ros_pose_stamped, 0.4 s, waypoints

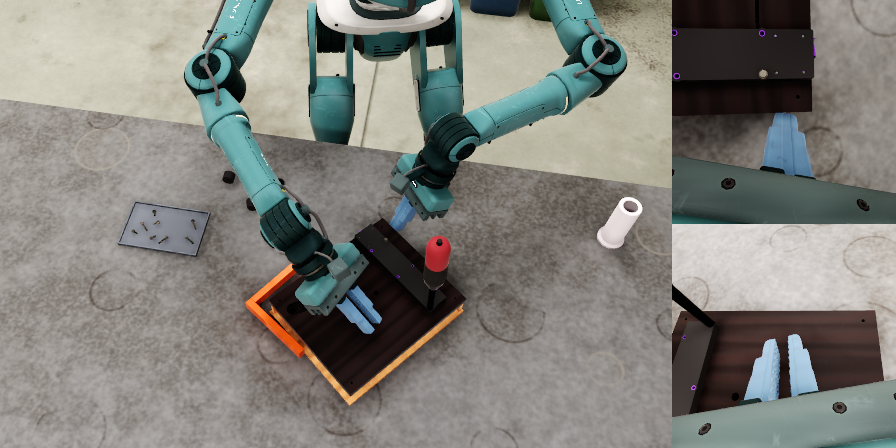R 710 -139 843, 49 57 -66, 75 -66 0, 11. L 512 -61 810, 15 -37 -92, -94 -35 -1, 0. Base. Camera 1154 -239 1830, -54 6 -84, 10 100 0
right_pose: {position: {x: 0.7104, y: -0.1392, z: 0.8433}, orientation: {x: -0.830, y: -0.376, z: -0.375, w: 0.171}}
right_gripper: {position: 0.0110}
left_pose: {position: {x: 0.5118, y: -0.0607, z: 0.8103}, orientation: {x: 0.805, y: -0.558, z: 0.169, w: 0.113}}
left_gripper: {position: 0.0000}
base: {forward: 0.0000, left: 0.0000, turn_left: 0.000}

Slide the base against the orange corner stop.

right_pose: {position: {x: 0.7105, y: -0.1396, z: 0.8431}, orientation: {x: -0.830, y: -0.376, z: -0.375, w: 0.171}}
left_pose: {position: {x: 0.5126, y: -0.0615, z: 0.8102}, orientation: {x: 0.804, y: -0.558, z: 0.171, w: 0.114}}
